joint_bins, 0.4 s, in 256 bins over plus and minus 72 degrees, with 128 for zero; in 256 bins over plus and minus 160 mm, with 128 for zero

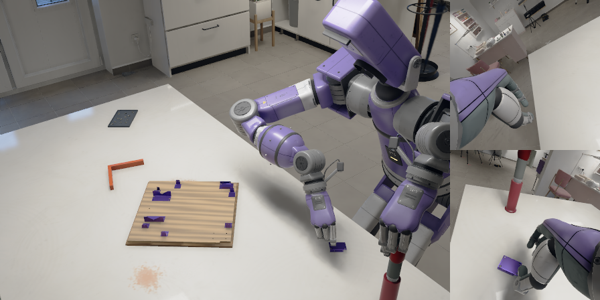R joints 100 37 -95 133 46 -54 55, 331 52 49, -20 14 -97, 60 80 0, 24, tips 17 20 106, 17 74 107, 7 44 74, -10 40 66. L joints 151 78 -90 120 79 -91 55, 471 331 319, 0 0 -100, -97 -25 0, 5, tips 15 -32 124, 15 -62 125, 7 -44 74, -10 -41 66. Torso joints 352. Base. Camera 1066 720 983, -43 -72 -55, -84 55 -6

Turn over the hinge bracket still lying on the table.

129 127 126 128 127 129 130 65 128 128 128 128 128 128 128 128 128 128 128 128 128 128 128 128 128 128 128 14 128 128 128 128 128 128 128 128 128 128 128 128 128 128 128 128
